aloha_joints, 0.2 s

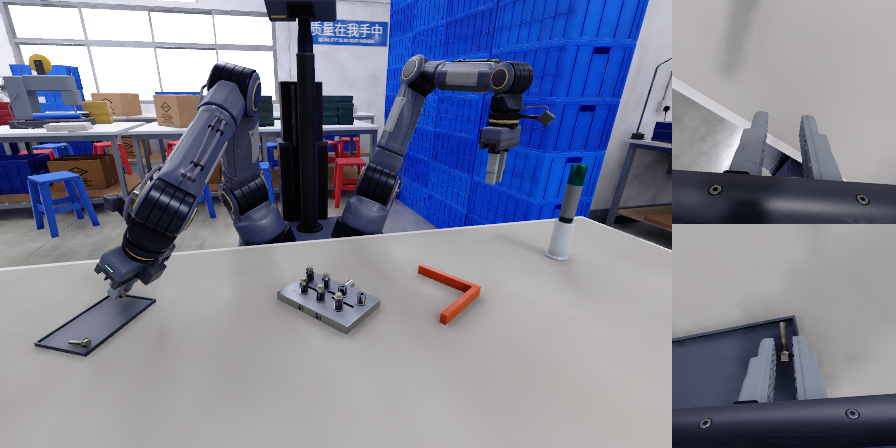R joints -26 42 -53 89 -26 71 118, 425 -420 31, -35 -54 -77, -84 55 0, 14. L joints -24 -6 -37 93 -23 87 17, 332 401 172, 1 0 -100, 50 -86 1, 25. Torso joints 309. Base. Camera 1046 -164 369, -91 22 -36, 23 97 0
[-0.421, -0.112, -0.647, 1.626, -0.407, 1.522, 0.303, 0.23, -0.462, 0.738, -0.929, 1.547, -0.454, 1.240, 2.059, 0.12, 0.309, 0.000, 0.000, 0.000]

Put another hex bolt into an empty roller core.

[-0.421, -0.113, -0.647, 1.626, -0.407, 1.522, 0.303, 0.23, -0.497, 0.698, -0.936, 1.520, -0.447, 1.303, 2.046, 0.00, 0.309, 0.000, 0.000, 0.000]
